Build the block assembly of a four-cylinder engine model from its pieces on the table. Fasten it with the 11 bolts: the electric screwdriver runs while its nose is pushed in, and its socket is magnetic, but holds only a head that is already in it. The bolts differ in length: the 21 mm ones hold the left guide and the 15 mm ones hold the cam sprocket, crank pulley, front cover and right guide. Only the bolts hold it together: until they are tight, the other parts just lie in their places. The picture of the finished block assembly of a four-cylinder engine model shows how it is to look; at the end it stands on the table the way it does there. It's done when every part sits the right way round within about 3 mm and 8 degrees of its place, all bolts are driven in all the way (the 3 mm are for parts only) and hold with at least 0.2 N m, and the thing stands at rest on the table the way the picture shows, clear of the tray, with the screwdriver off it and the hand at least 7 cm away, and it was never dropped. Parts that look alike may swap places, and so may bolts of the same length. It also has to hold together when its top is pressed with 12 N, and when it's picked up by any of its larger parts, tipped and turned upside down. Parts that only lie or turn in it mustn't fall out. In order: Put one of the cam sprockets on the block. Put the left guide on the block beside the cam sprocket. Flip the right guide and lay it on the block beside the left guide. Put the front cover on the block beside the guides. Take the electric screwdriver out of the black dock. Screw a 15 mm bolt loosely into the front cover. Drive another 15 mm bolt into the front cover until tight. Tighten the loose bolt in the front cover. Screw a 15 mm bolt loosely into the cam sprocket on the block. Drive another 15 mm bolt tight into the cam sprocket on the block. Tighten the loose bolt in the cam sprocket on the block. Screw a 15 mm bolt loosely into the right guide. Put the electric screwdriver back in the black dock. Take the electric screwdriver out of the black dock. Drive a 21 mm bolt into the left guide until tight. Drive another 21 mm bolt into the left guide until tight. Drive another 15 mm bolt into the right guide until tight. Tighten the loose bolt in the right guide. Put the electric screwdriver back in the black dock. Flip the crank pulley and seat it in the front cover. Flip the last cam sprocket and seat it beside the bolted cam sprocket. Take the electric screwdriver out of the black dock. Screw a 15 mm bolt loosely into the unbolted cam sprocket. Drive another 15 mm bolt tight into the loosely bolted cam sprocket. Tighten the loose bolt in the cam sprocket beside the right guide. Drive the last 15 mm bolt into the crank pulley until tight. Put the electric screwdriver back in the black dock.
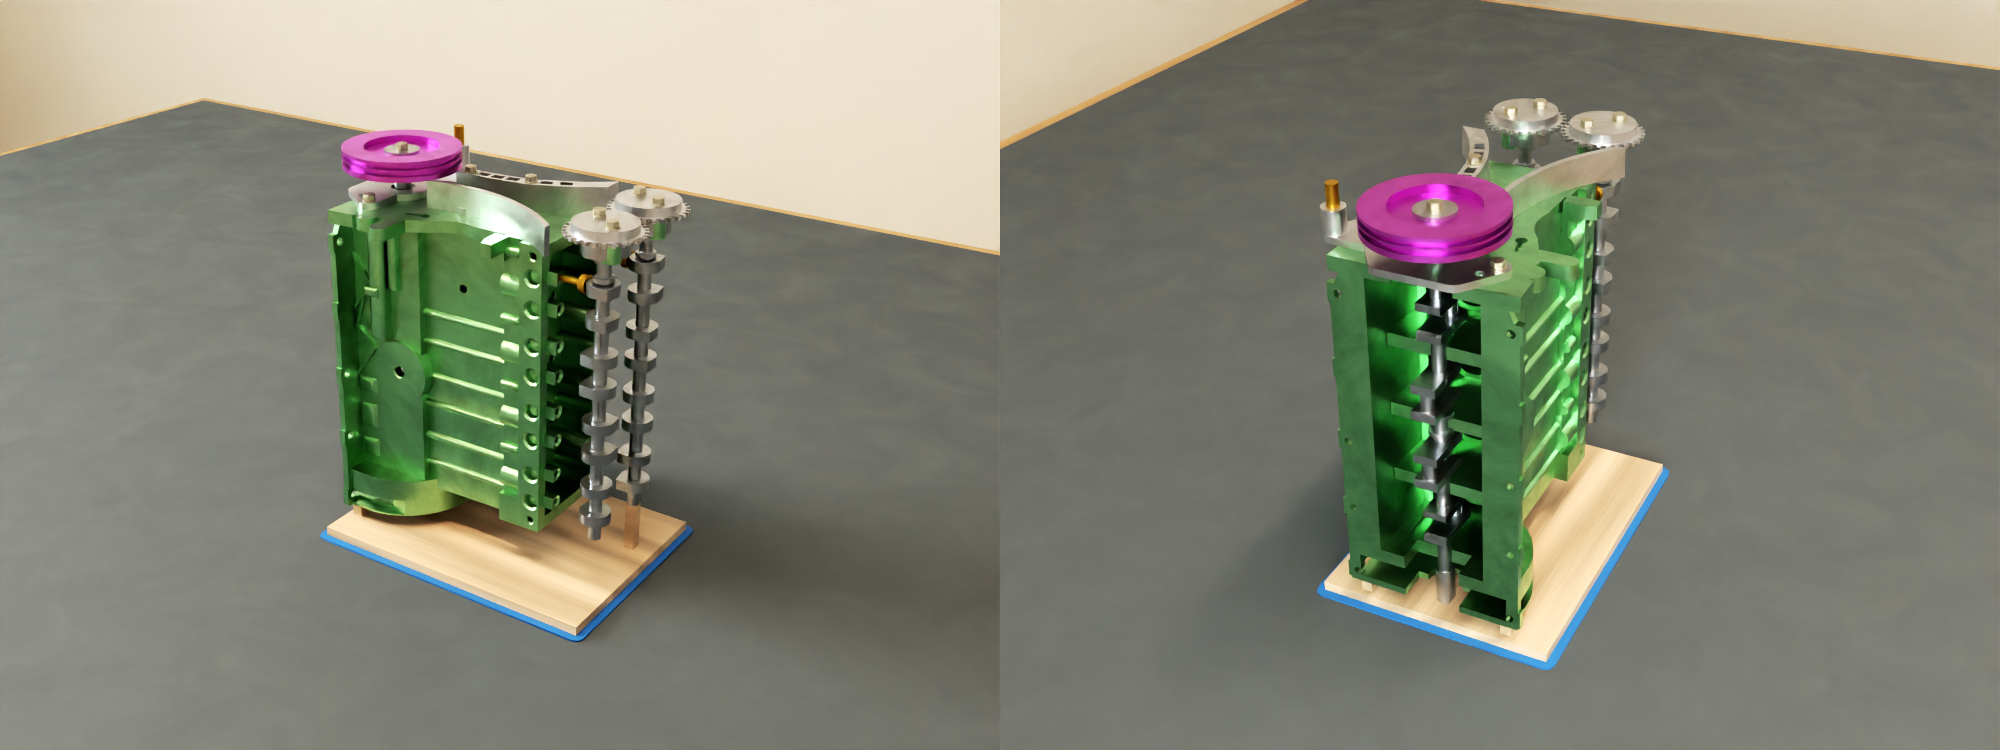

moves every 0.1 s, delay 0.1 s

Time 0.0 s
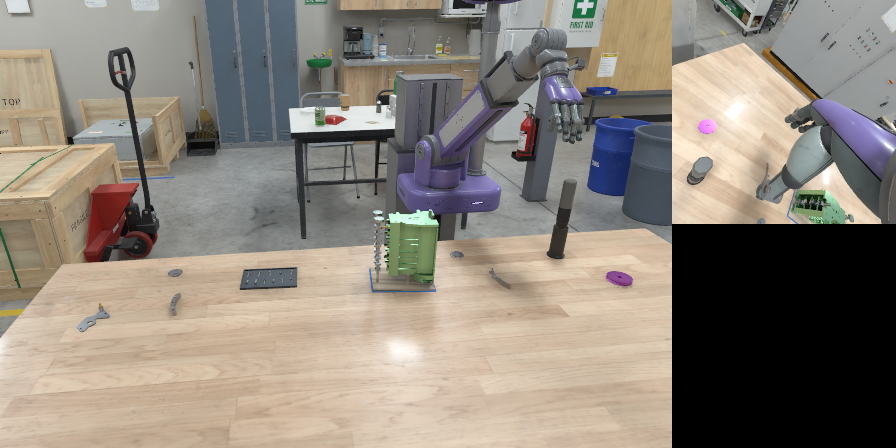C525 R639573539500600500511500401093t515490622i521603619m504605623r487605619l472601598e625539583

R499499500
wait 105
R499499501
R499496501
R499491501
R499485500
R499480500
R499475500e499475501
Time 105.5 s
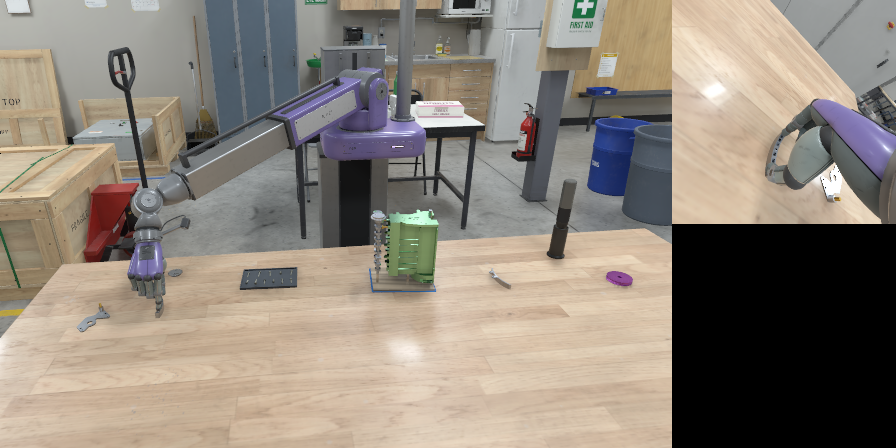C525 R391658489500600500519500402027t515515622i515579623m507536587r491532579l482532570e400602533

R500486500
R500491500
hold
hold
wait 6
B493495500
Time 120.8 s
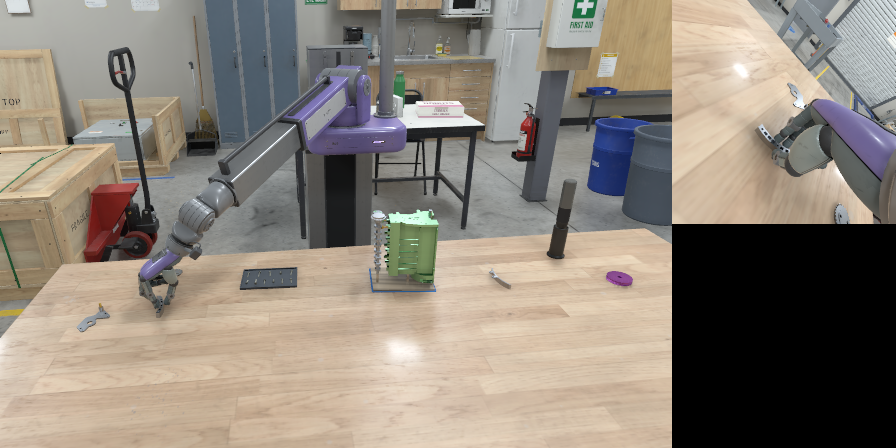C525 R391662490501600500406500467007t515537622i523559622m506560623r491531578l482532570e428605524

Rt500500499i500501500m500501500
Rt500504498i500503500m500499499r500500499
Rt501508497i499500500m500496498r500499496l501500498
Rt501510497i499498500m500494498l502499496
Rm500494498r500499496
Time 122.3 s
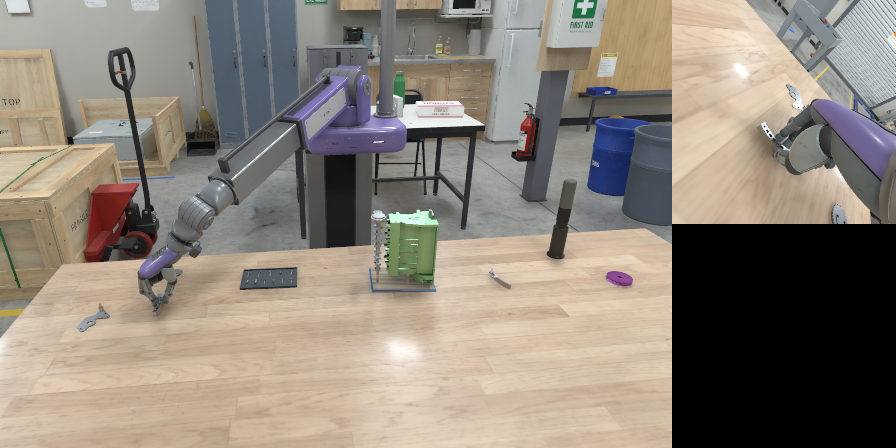C525 R391660490500600500406500467005t516540622i523560622m506559623r492528567l483530558e428604524

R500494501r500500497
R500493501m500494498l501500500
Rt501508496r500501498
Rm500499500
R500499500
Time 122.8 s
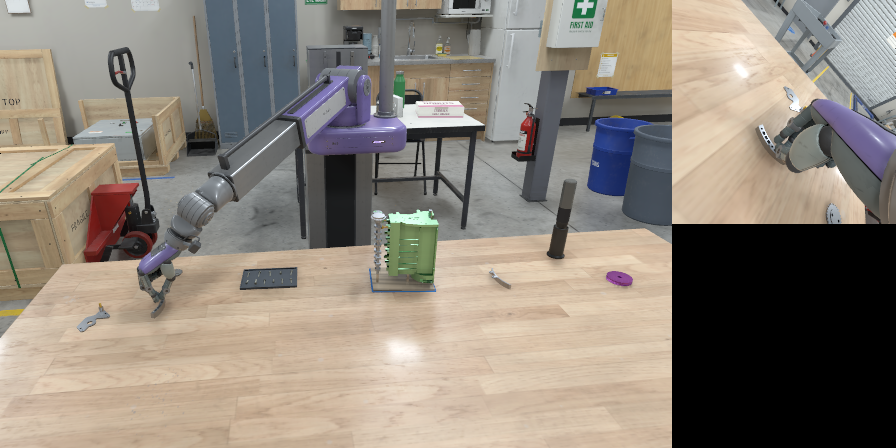C525 R391658490501600500406500467000t516546619i523558622m506554621r492529564l483531557e428602525

Rt500503499
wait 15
Rt500501499i500501500m500500499r500500501l500500502
Rt499493502i500504501m500505501r500500506l500500505
Rt499485502i501507501m501510501r499501506l500501511
Rt499484503i501507501m501511502r499502511l499501511
hold
Ri500502500l499501505
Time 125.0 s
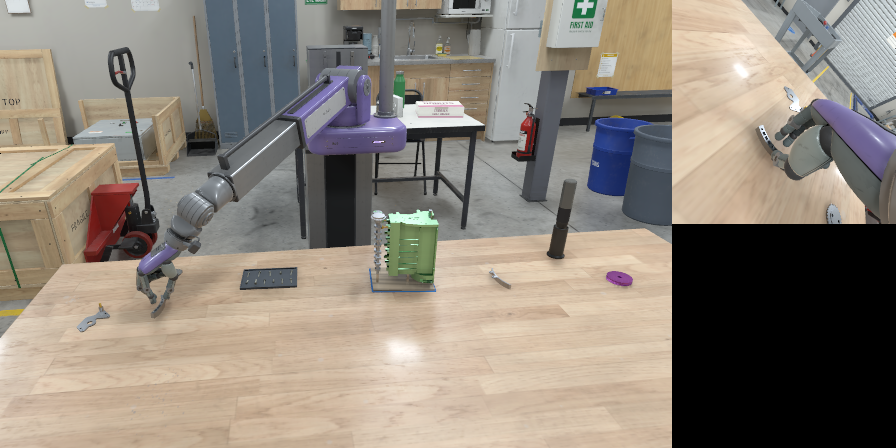C525 R391658490500600500406500467019t515531622i524565623m507565623r491531576l482531568e428602525

Rt500498500r500501502
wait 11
R500497501
R501492501
R501487502
R504484504
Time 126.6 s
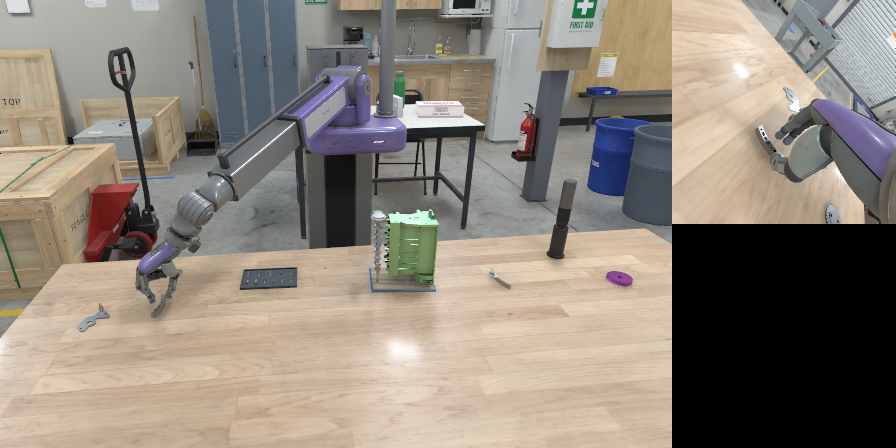C525 R391657490500600500406500467022t515529622i524566623m507566623r491532578l482532570e428601525

R507485507
R509489510
R509493511
R506497508
hold
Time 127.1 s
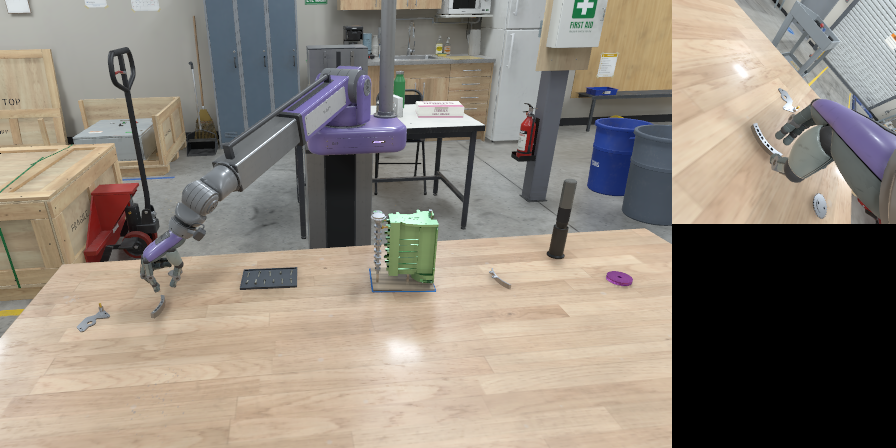C525 R395651494500600500406500467022t515529622i524566623m507566623r491532578l482532570e431595529

hold
R500499501
hold
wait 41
R498502499500504500500
R496506496500508500500
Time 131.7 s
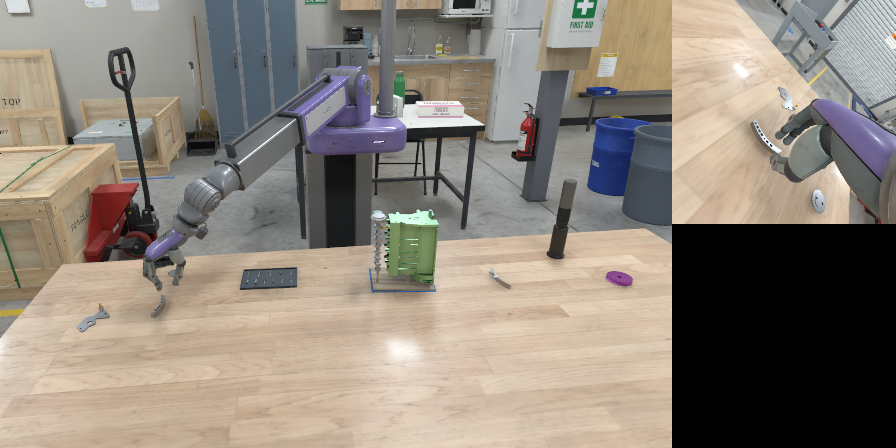C525 R395652494501600500405500468022t515529622i524566623m507566623r491532578l482532570e431596528

R494509493500511500500
R494510493500513501500
R494510493500513501500
R495508494500511500500
R497504496500506500500
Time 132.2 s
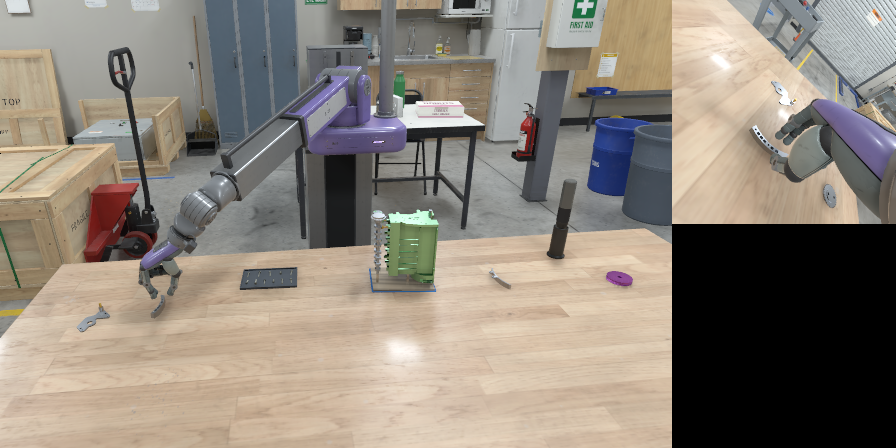C525 R392657491500600500401500488022t515529622i524566623m507566623r491532578l482532570e430601520

hold
hold
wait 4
R500499501
R500505501500501500500
R500512500
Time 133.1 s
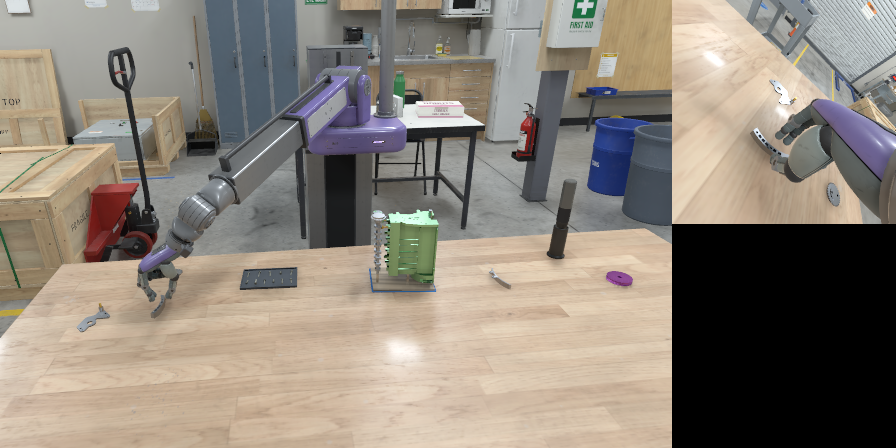C525 R392658491500600500400500490022t515529622i524566623m507566623r491532578l482532570e430602519

R501513500
R501511500
hold
hold
R500499501
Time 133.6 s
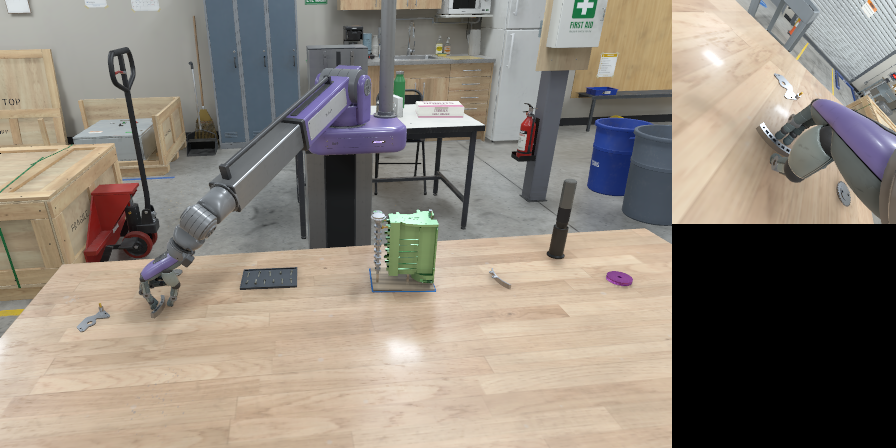C525 R392663490500600500400500491022t515529622i524566623m507566623r491532578l482532570e430606518

hold
hold
hold
hold
hold
R499500501
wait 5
Rt500501500m499500500
hold
hold
hold
R500498500
Rt500504500i500498500m501496500
Rt500505500i500496500m501495500
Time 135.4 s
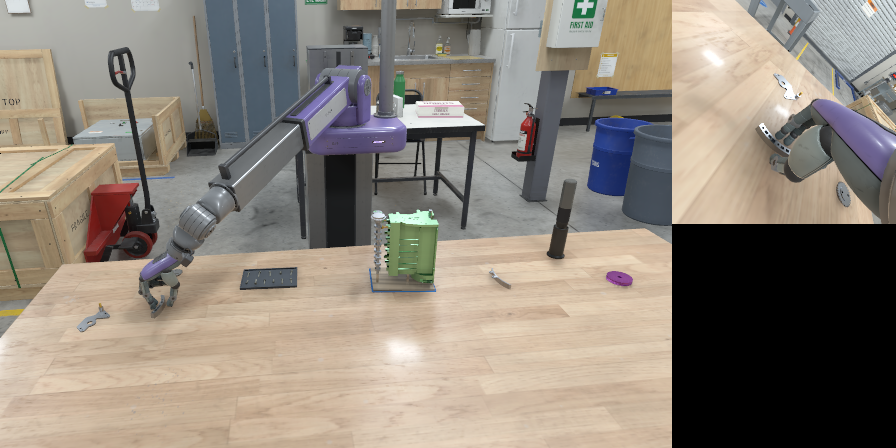C525 R391663490500600500400500491021t515530622i524566623m506565623r491532578l482532570e430606518

R500498501t500505500i500496500m500494500
Rt500505500i500496500m500494500
Rt500504500i500496499m500494500
Rt500504500i500495499m500494500
Rt500499500m500499500
